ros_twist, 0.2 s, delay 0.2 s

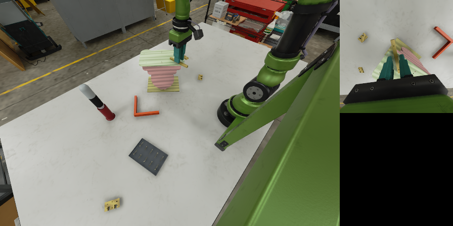R 349 70 965, 0 0 -100, -8 100 0, 20. Camera 28 452 1291, 36 -36 -86, -71 -71 0

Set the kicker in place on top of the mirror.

twist: {linear: {x: 0.001, y: 0.001, z: -0.030}, angular: {x: 0.00, y: 0.00, z: 0.00}}
gripper: {position: 0.020}
